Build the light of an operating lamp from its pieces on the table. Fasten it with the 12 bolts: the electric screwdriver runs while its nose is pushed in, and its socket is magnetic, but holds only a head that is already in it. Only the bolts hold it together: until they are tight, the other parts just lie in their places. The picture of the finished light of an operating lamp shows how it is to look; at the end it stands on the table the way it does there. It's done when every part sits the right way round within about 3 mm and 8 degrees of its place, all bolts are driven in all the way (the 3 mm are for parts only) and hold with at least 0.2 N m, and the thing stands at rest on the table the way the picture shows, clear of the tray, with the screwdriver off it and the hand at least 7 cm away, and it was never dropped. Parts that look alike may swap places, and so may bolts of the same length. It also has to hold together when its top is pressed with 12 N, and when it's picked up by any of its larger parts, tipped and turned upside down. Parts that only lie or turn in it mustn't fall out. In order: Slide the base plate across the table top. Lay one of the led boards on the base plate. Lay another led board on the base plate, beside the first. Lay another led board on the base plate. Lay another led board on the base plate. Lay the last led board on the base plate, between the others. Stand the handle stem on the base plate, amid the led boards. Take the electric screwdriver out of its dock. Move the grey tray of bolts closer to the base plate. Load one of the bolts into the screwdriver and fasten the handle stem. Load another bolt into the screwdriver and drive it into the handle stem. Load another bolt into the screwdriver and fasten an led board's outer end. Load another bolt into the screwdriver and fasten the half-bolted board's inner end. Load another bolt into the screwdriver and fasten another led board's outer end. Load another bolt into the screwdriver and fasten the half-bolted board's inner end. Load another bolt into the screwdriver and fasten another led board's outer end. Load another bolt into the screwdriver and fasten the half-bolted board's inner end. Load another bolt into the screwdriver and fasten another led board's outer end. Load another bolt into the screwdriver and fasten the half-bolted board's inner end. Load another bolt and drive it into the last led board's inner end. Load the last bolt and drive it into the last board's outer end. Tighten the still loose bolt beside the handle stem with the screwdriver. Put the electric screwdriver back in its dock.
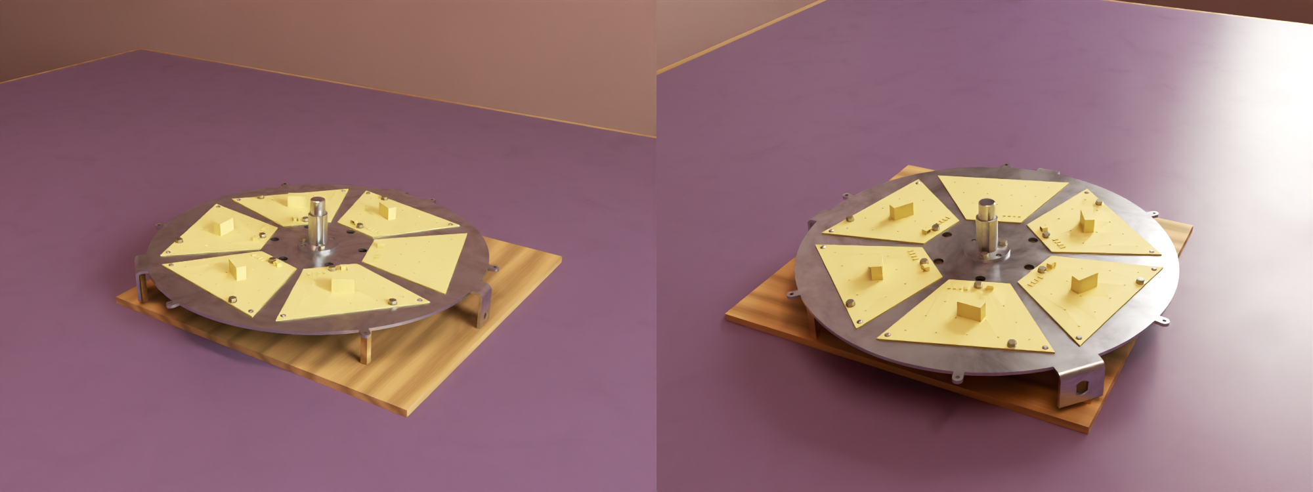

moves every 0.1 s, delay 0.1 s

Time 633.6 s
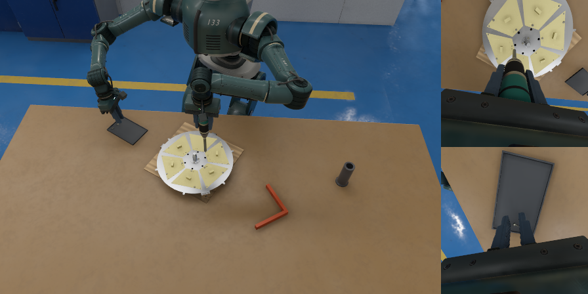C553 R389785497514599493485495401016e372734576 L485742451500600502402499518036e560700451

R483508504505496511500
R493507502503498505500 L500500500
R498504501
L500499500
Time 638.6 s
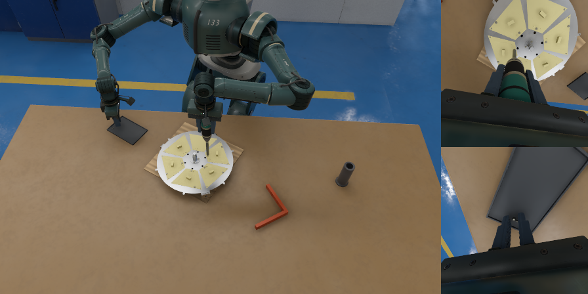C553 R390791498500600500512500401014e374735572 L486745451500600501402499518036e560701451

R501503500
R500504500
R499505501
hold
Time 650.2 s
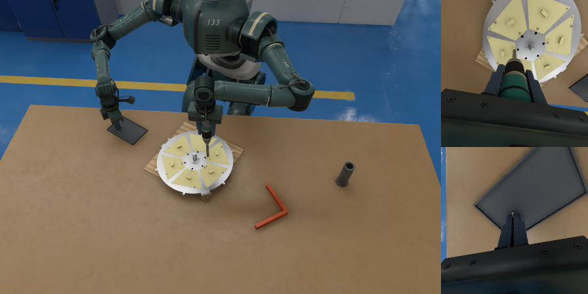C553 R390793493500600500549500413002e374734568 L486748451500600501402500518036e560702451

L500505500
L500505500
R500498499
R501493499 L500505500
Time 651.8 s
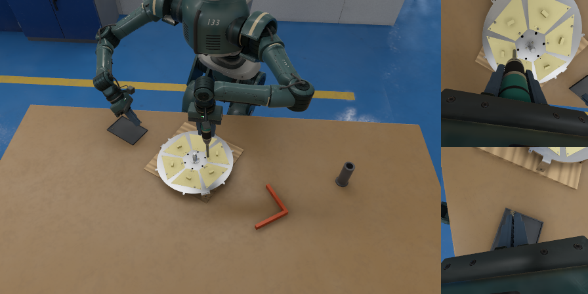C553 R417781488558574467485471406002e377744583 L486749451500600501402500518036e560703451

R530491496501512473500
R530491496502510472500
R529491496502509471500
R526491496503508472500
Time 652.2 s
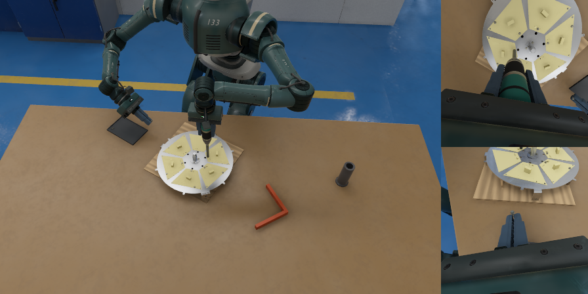C553 R430778487577547457460484410002e382753587 L486749451500600501402500518036e561703451

R521492497503505477500
R515494497502503483500
R508497498
R503499499500501498500
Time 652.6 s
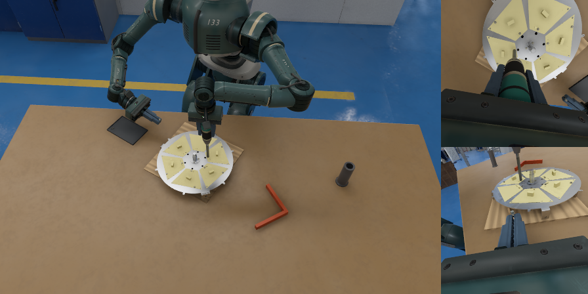C553 R439775485585524452451501413002e388759588 L486749451500600501402500518036e561703452

R500500500
R500501501500500500500
hold
hold
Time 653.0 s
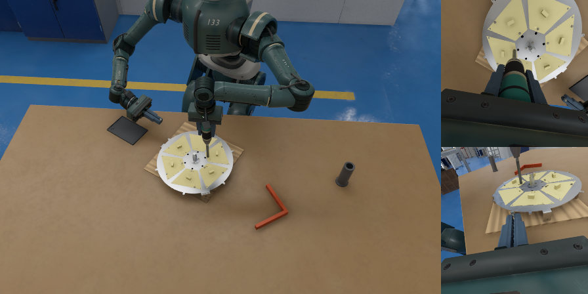C553 R439775485585523452450501413002e388759588 L486749451500600501402500518036e561703452

hold
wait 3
L500491500
L501469501
L501461501
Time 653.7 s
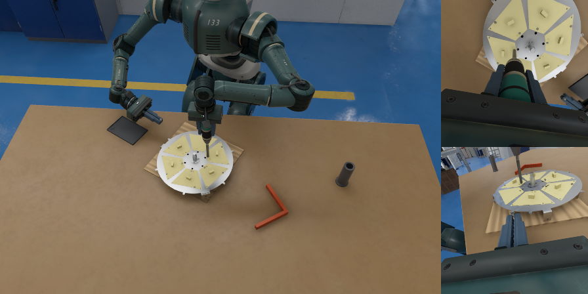C553 R439775485585523452450501413002e388759588 L486744451500600501402500518036e560701451

L500474500
L497491502
L491495506
L481493514
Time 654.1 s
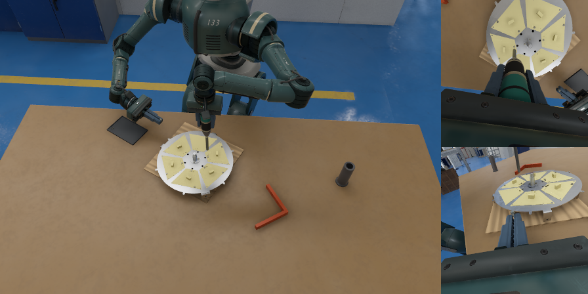C553 R439775485585523452450501413002e388759588 L484737452500600501402499518036e558698451

L470493524
L463494530
L460495530
L460494530e456490498
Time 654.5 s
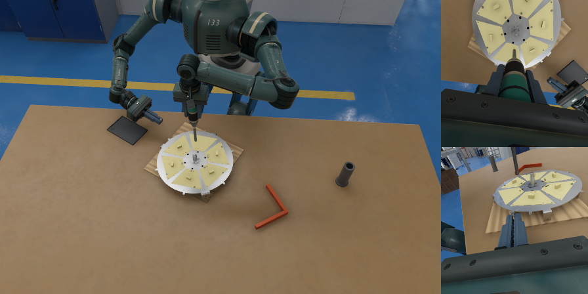C553 R439775485585523452450501413002e388759588 L470735463500600501402500518036e542696448

L460493531
R500500500 L460492532
L459493533
L462494530
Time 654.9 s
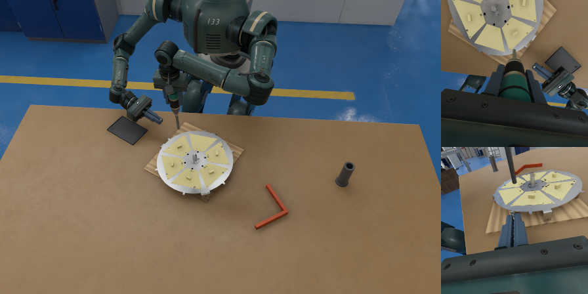C553 R439775485585523452450501413002e388758588 L453732477500600501402500518036e522692450

L468497525
L477500518501499501500
L487502510
L496503503
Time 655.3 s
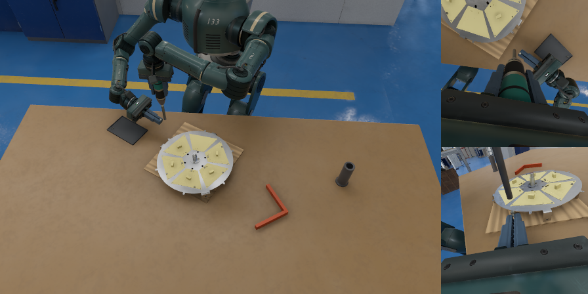C553 R439775485585523452450501413002e388758588 L442732485499600502402499517036e510691454

hold
hold
L500499500
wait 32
R500499500e499504500 L500498500
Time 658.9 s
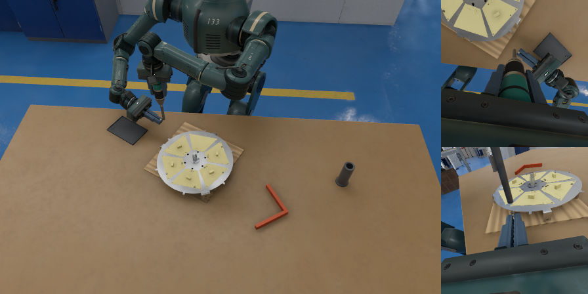C553 R439775485585523452450501413002e388758588 L442733485499600502402499517036e510691454

hold
Re496509500
Re494511499
R500501500
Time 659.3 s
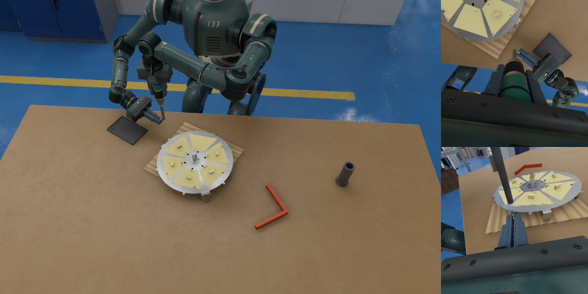C553 R439775485584523452450501413002e387762588 L442733485499600502402499517036e510694454

Re497507499 L500499501
L500499501
hold
hold
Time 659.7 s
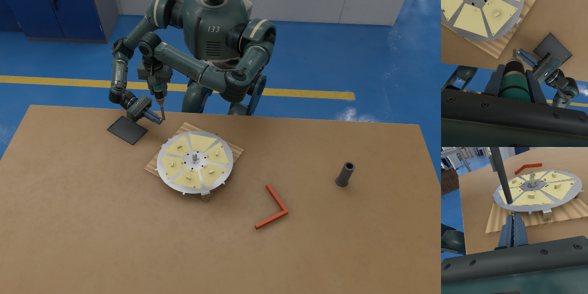C553 R439774485585523452450501413002e386763588 L442733485499600502402499517036e510695455

hold
hold
hold
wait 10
L497499501e498495502
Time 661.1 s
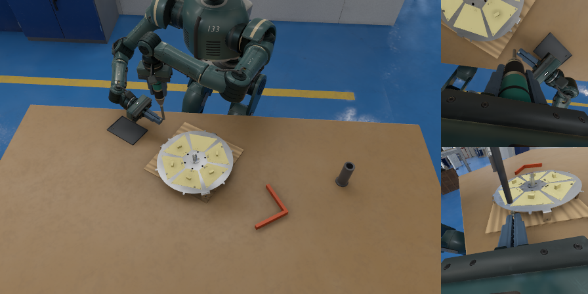C553 R439775485585523452450501413002e386763588 L442733485499600502402499517036e510695455

L492501504
L490502506e492492505
L492502504e495490505
L496501502
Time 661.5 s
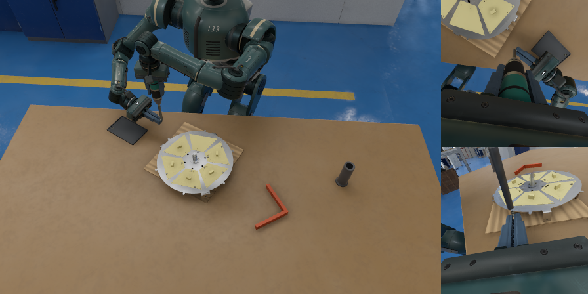C553 R439775485585523452450501413002e386763588 L439734487499600501402499517036e507692456

L498500501
R500499500
hold
hold
hold
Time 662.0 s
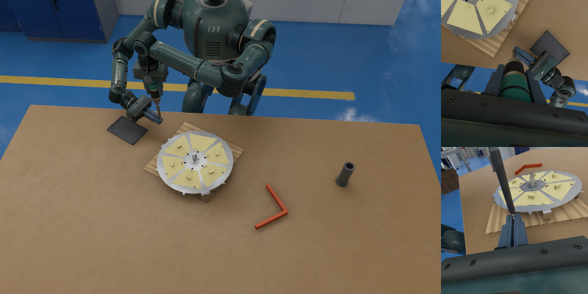C553 R439774485585523452450501413002e386764588 L438734487499600502402499517036e507692457

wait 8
L501500500
L501500500500498500500
L501500500500491500500
L502500501500484500500
L501500501500481500500
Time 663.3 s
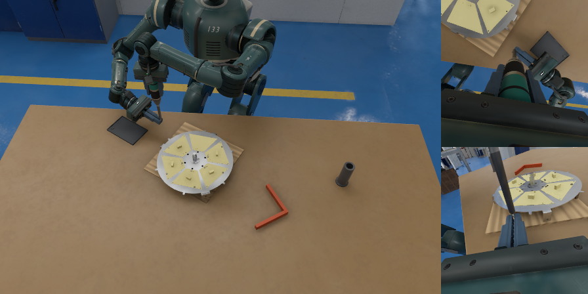C553 R439775485585523452450501413002e386764588 L438735487499600501400499509036e508692456

L499500501500481499500
L498500501500481499500
L499500500500480500500
L501500499500480500500
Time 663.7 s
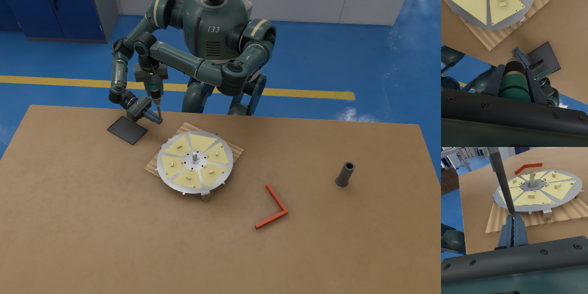C553 R439775485585524452450501413002e386764588 L438735487499600501402499480036e507690457

L502499499500480500500
L502499500500481500500
L501499501500485500500
L500500501500498500500
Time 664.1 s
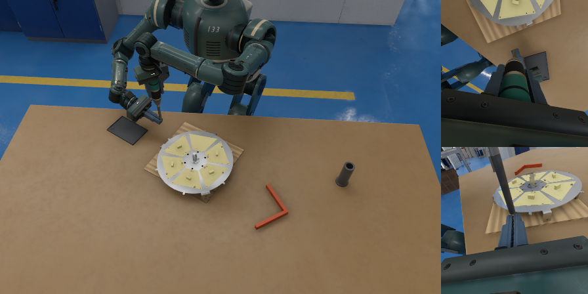C553 R439774485585523452450501413001e386764588 L438735487498600501412499453036e508689457

L499500501500512500500
L499500500500519500500
L500500500500520500500
L500500500500520500500
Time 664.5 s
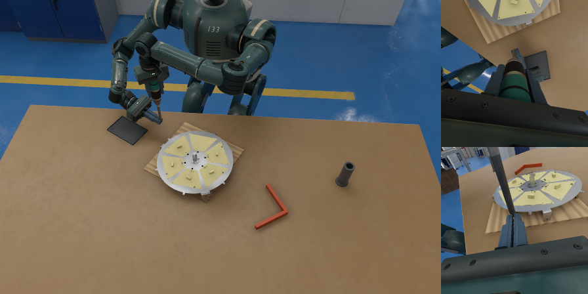C553 R439775485585523452450501413001e386764588 L438735487499600501405499468036e508690457

L500500500500520500500
L500500500500520500500
L500499500500520500500
L500499500500519500500
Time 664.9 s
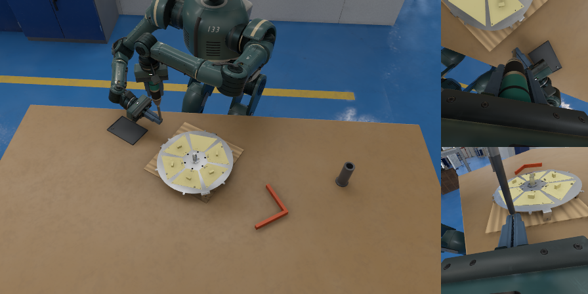C553 R439775485584524452450501413001e386764588 L438735487499600501400499497036e507692457

L499500500500519500500
L499500500500520500500
L500500500500520500500
L500499500500519500500
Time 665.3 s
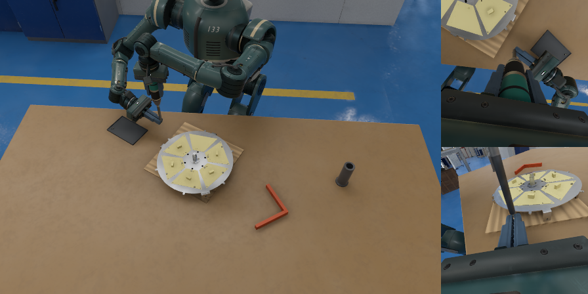C553 R439775485584523452450501413001e386764588 L438735487499600501404499527036e507693456

L500499500500519500500
L500500500500520500500
L500500500500520500500
L500500500500519500500
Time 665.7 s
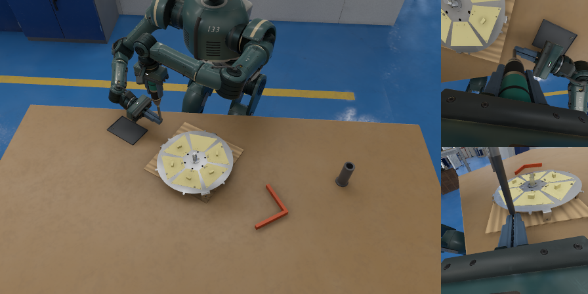C553 R439775485584524452450501413002e386764588 L439735487500600501415499553036e506694456

L500499500500517500500
L500499500500507500500
L500499500500497500500
hold
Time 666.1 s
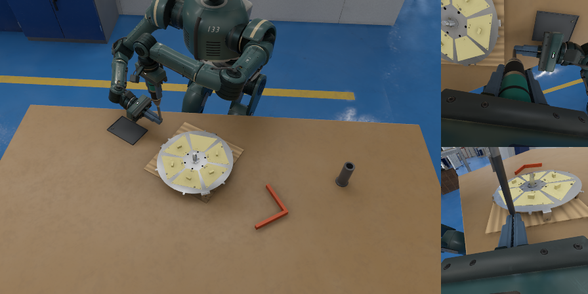C553 R439775485584523452450501413001e386764588 L439735487500600502426499567036e506695456

hold
hold
hold
hold
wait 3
